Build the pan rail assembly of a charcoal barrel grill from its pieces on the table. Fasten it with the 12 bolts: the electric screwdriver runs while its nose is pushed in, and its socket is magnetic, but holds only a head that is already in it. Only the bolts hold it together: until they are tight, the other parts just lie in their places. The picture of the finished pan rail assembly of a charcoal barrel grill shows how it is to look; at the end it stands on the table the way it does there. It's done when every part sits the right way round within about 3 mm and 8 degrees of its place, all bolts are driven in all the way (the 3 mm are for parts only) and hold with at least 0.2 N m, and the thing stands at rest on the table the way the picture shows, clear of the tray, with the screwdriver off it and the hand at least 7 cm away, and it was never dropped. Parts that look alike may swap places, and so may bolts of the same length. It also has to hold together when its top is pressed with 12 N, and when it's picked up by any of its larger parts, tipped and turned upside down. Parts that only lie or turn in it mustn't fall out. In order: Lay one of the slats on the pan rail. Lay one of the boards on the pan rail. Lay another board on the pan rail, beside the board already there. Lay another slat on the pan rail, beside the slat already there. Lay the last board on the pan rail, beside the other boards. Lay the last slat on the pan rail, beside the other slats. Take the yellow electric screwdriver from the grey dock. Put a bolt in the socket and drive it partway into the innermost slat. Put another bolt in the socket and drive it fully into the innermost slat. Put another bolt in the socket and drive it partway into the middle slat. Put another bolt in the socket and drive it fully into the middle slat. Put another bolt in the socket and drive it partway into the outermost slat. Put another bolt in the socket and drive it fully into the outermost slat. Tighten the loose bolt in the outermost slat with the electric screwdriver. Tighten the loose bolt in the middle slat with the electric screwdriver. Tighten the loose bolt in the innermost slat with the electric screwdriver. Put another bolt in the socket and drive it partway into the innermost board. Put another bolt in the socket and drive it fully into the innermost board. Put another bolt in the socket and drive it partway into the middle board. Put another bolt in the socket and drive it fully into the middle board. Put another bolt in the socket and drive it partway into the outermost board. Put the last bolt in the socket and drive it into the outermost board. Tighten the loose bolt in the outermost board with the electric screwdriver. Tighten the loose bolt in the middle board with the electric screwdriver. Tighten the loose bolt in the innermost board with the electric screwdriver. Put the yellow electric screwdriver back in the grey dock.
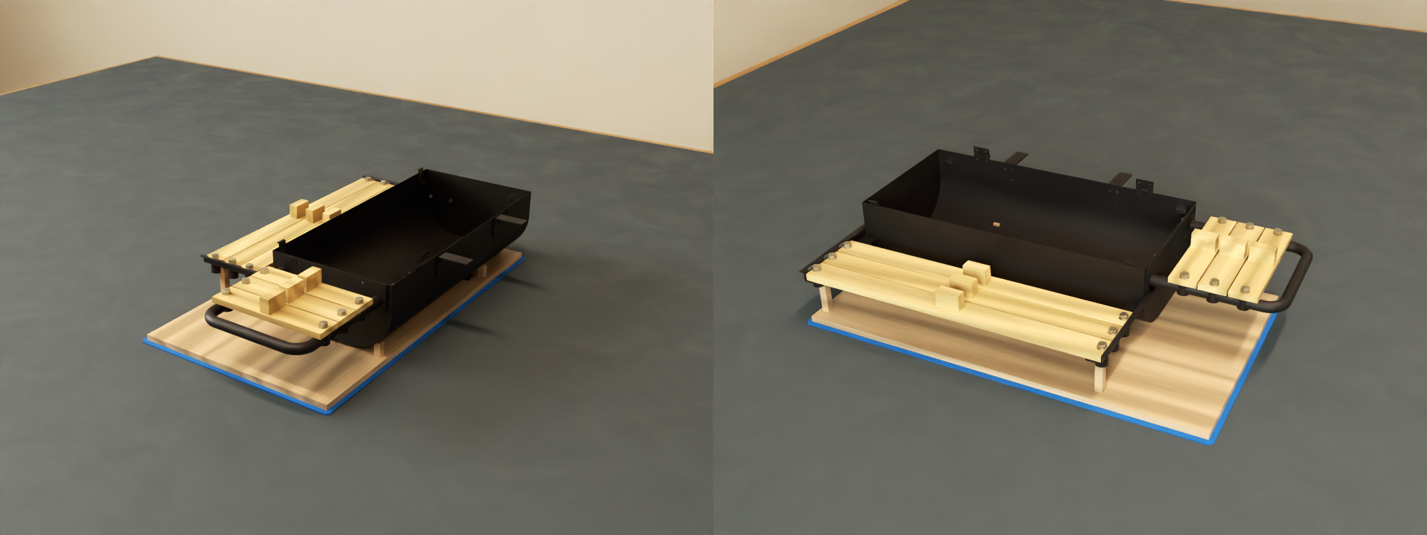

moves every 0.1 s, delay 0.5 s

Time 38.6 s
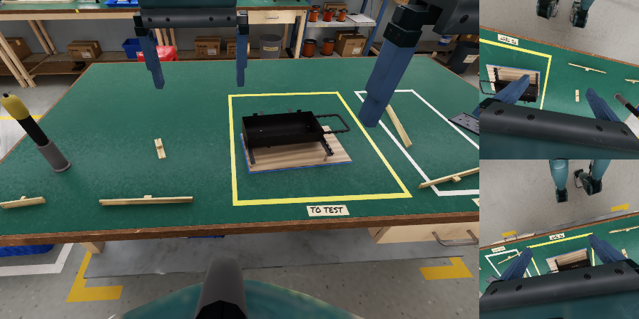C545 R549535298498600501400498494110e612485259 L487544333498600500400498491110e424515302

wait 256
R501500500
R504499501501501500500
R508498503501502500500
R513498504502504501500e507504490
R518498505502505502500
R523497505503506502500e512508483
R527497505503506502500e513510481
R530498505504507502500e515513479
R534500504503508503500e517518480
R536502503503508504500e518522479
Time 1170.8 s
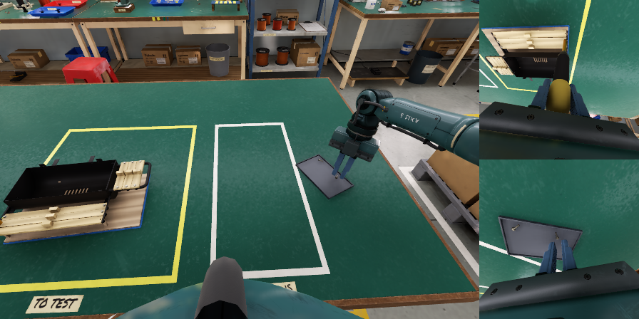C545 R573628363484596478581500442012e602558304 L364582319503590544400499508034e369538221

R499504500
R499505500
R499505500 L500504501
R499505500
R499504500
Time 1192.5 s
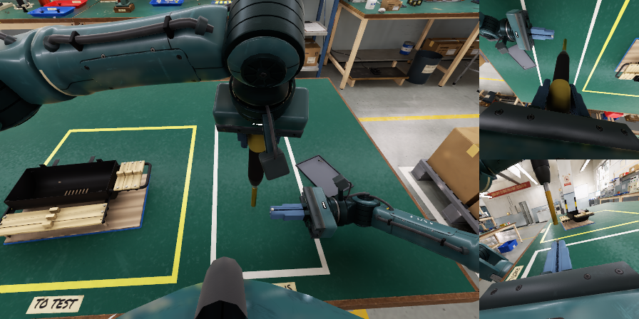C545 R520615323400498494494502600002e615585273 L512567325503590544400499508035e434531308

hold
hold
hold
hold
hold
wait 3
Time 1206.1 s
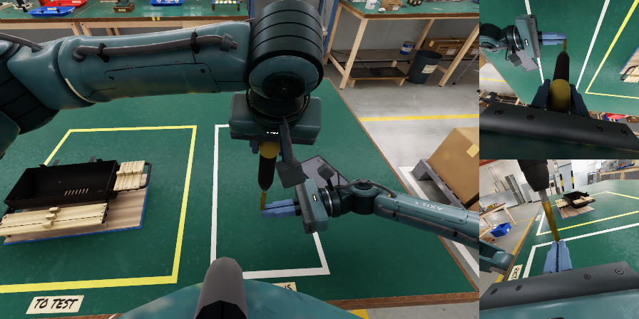C545 R515614322403522495495501600002e619577277 L514570325503590544400500508035e438533309

L501500500500508500500
L501499499500513500500
L501499499501517500500
L501499500500519500500
L501499500500519500500
R500500500 L502498499500519500500
L502498499501519500500
L502499499500519500500
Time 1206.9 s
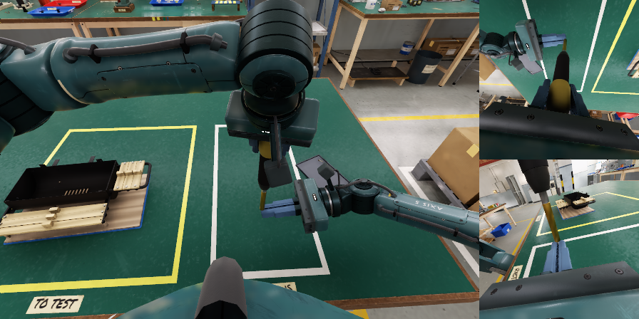C545 R515614322402521494495501600002e618577277 L515570325509590543402500521035e436533308

L501499499500519500500
L501499498501519500500
L501499498501519500500
L502499498500519500500
L502499499500519500500
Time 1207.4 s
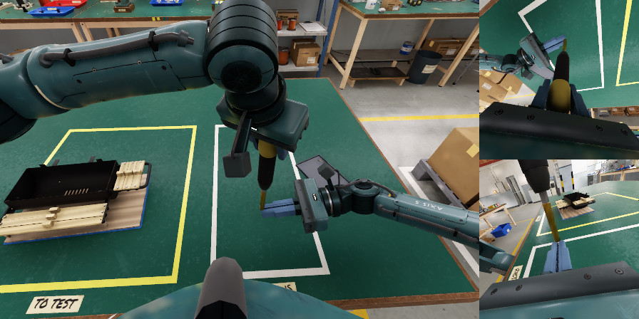C545 R515614323402521495495501600002e618577277 L515570325524590538415500553035e430536307

L501499498500519500500e494502498
Re500499501 L501499498500519500500
L501499498500519500500e496503499
L501500498500519500500
L501497498501517500500
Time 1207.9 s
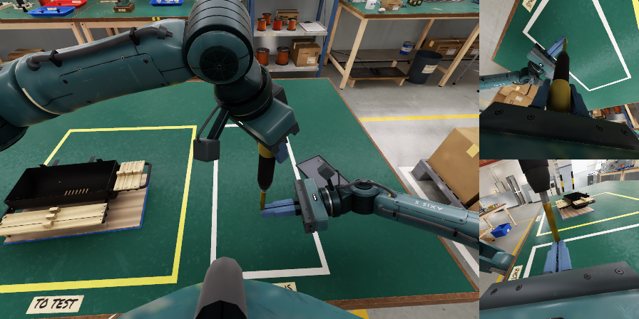C545 R515614322402521495495501600001e619577277 L516570324535590527439500579035e425539306

L500500498500514500500
L500499499500510500500
hold
hold
hold
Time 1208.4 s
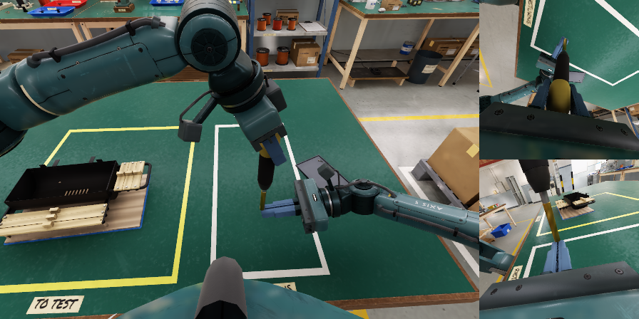C545 R515614322402521495495501600001e618576277 L517571324542590514469500595035e423542306

hold
hold
hold
hold
hold
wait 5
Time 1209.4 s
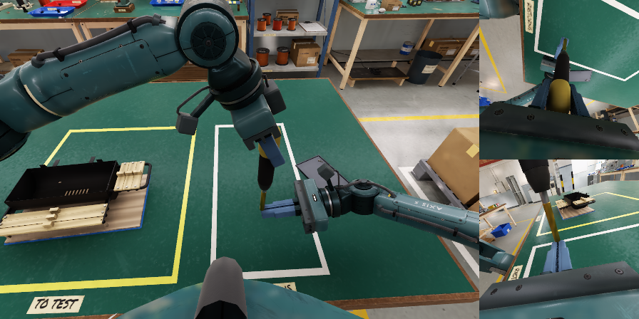C545 R515614322402521495495501600002e618576277 L517571323543590509480500598035e423543306

hold
hold
hold
R500501500500500499515
R500501500500500499510
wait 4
R504499500 L499497500
R513500501 L499492500
R520500505494503499500 L493488500500498500500
R522501513483507495500 L481490501499493501500
R520502519472511492500 L468494502499488501500
R517503523466513490500 L459498502499485502500
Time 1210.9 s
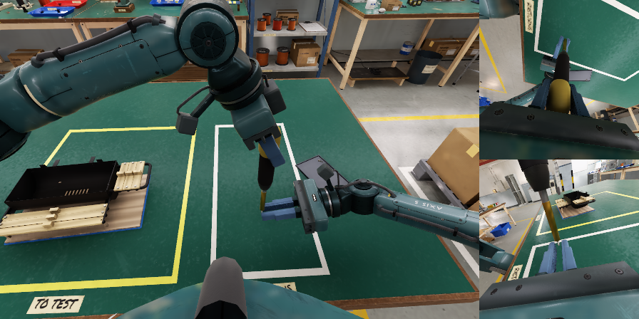C545 R515614322403522495495501600012e618576277 L517571323544590509480500598035e423543306

R517504523464515490500 L456499501499484502500
R517503523465517490500 L455499500499484502500
R517503523465518490500 L456498500499484502500e466495480
R516503523465519491500e499481513 L457498500499484502500
R516503524466520492500 L456498501499484502500e469496477
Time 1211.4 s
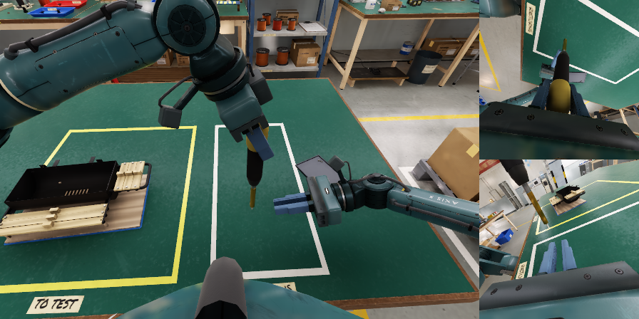C545 R524615328404527498504523597012e621572277 L510567324542590512471501596035e418541304

R517504523466522492500e499486512 L455501501499484502500
R516499524468523492500 L456497502500484501500e470495473
R516504521468524492500e497486512 L456501500500484501500
R516500524469525493500 L456497501501484501500e473496470
R517504522469527494500 L456501500500484501500
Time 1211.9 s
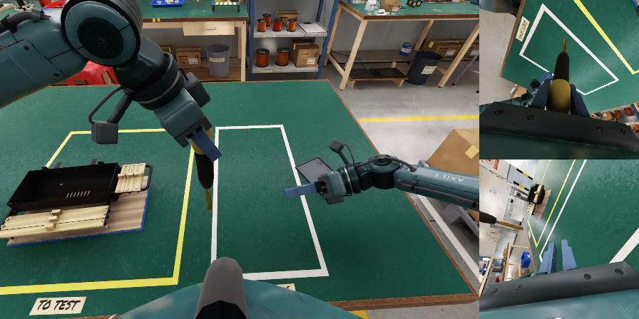C545 R532618340411545502537571560012e621563283 L487568324534591522445500583035e400542294

R517500524471528494500 L456498501501483500500
R518504522471529494500 L455502500501483500500
R518501524473530495500 L456499500501484499500
R518501523474531495500 L457499500501484499500
R517501523475531495500 L457498499502484499500
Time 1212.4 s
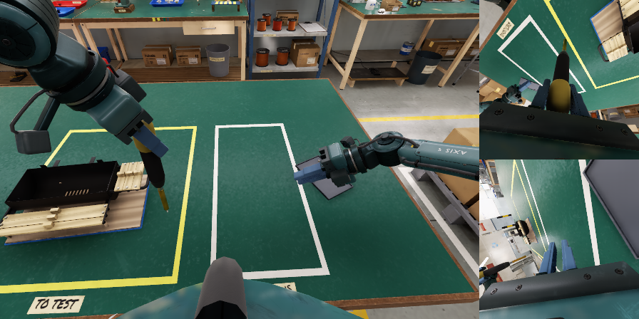C545 R541619352420560507559580492012e619554289 L464568323524592530423499564035e385541280

R517502523476532496500 L456498500502484500500
R517502523477534497500 L457498501502484500500
R517502523478535497500e486494512 L460498501501485500500
R517502522480535497500 L467501500501487499500
R518503521481534497500e487500510 L477507500501491499500
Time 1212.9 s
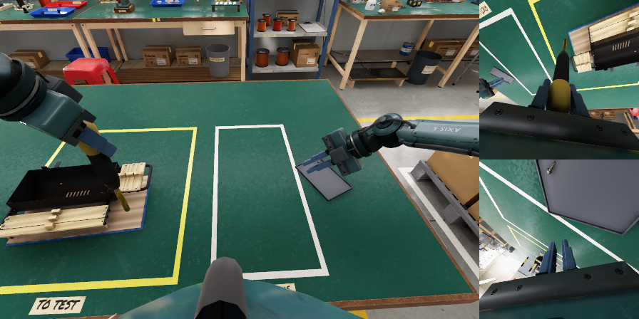C545 R550621364432572512544554428012e614546296 L441569323515591538408500538035e375542261

R516504519484531497500e488504509 L487512500501495500500e497500486
R512512514487523498500 L495517499
R508516509492515499500 L500517500
R504519504 L501517500
R501515501 L500511500
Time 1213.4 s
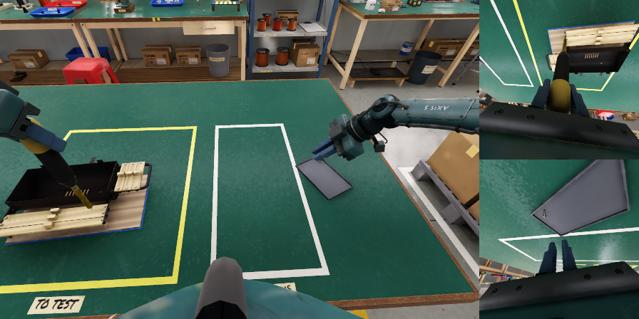C545 R559621376446583517493516402012e607540303 L420567323505590543401500512035e370541246

R500508500
hold
R500500500
L500499500
hold
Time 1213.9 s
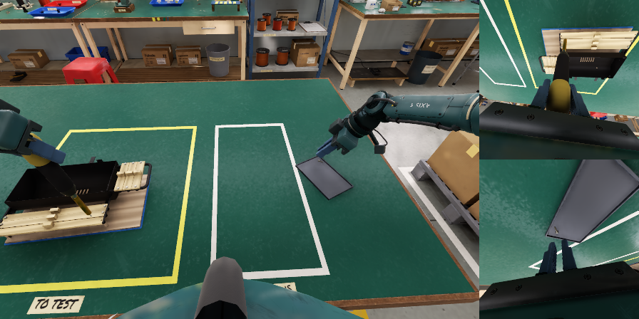C545 R565627382456588518459498409012e600544307 L417576323503590544400500508035e369541242

hold
hold
hold
hold
hold
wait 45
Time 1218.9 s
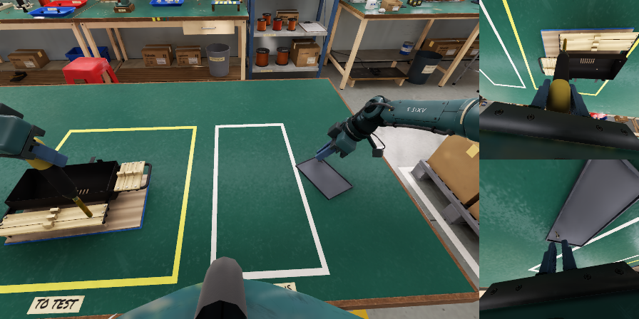C545 R564629382455588518459498409012e600545307 L417577323503590544400500508035e369541241

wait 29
L502500500
L504500500
L505501500
L506501500
L506501500
L506501500
L504502500
L502502500
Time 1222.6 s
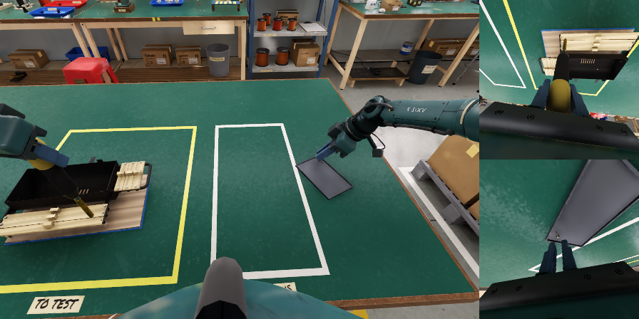C545 R564629382455588518459498409012e600545307 L418577323503590544400500508035e369542242

L500502500
L500502500
L500502500
L500501500
L500501500
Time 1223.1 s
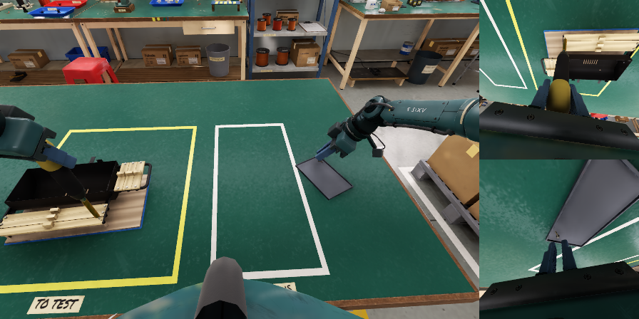C545 R564629382455588518459498409012e600545307 L420578323503590544400500508035e370542244

hold
L500500499
hold
L500500499
L500500500
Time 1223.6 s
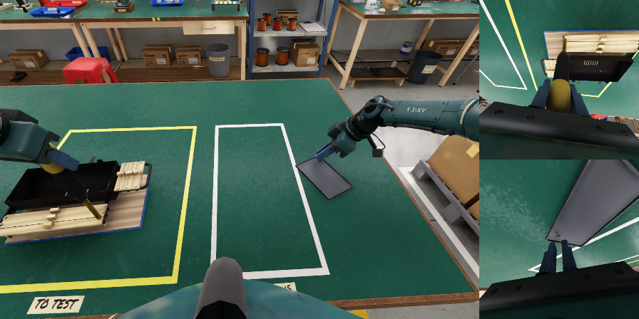C545 R564629382455588518459498409012e600545307 L420580323503590544400500508035e370542244

L501501500
L501501500
L501501500
L500502499
hold
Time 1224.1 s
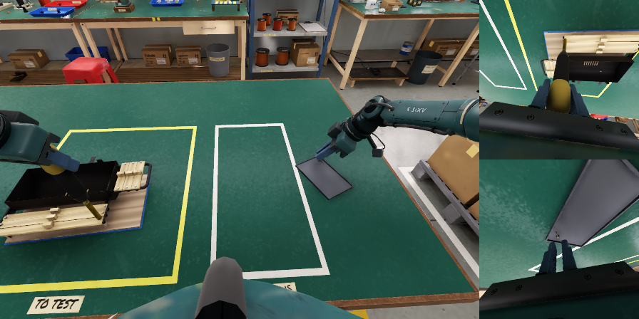C545 R564629382455588518459498409012e600545307 L420581323503590544400500508035e370542244

L500499500
hold
hold
hold
hold
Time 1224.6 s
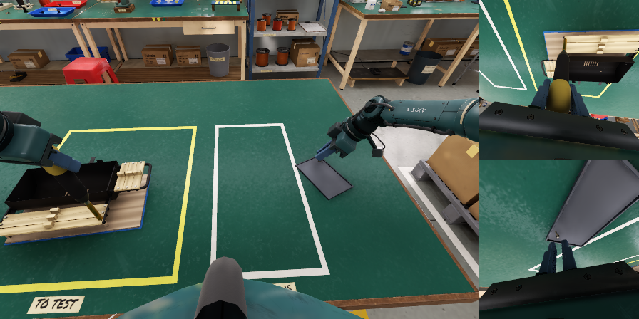C545 R564629382455588518459498409012e600545307 L421581323503590544400499508035e370543244

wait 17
L499500500
L499500501
L499500501
L499499501
hold
L499499499
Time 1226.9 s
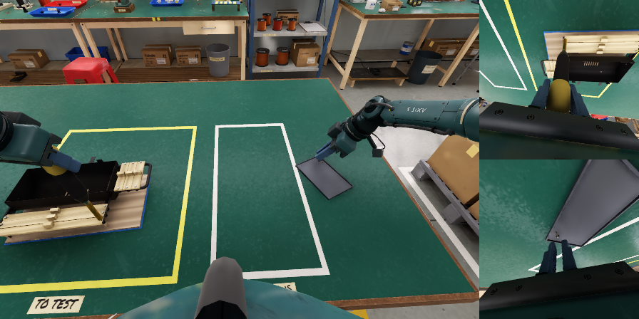C545 R564629382455588518459498409012e600545307 L421581323503590544400500508035e370543244

hold
L501499498
L502500498
L501500497
hold
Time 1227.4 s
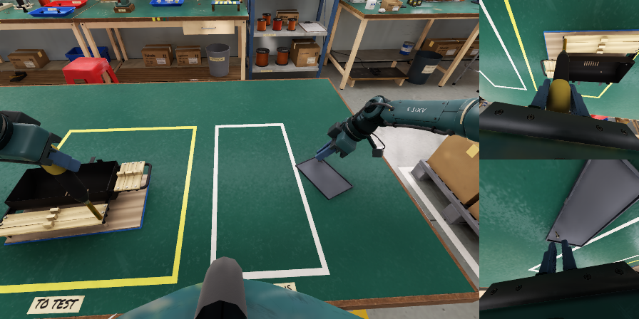C545 R564629382455588518459498409012e600545307 L420581324504590544400500508035e370543244

hold
hold
hold
hold
hold
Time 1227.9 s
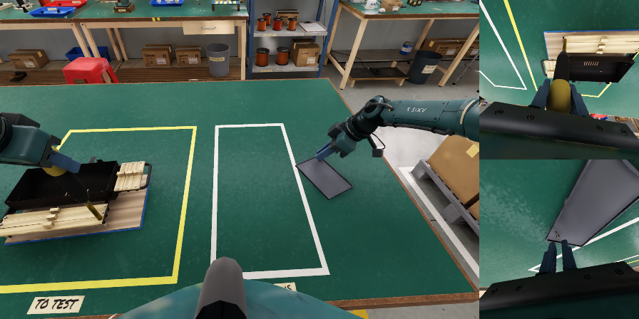C545 R564629382455588518459498409012e600545307 L420581323503589545400500508035e370543243

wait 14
L500502500
L500505501
L500506501
hold
hold
hold
